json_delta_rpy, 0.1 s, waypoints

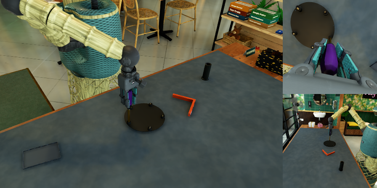R 712 -185 154, -2 1 -100, 10 -100 -1, 28. Camera 1401 -633 830, -63 48 -61, 58 81 3

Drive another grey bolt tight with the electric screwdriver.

{"arm": {"position": {"x": -0.1, "y": -0.3, "z": -4.6}, "rotation": {"roll": 0.1, "pitch": -0.1, "yaw": 0.0}, "grip": 0.00}}
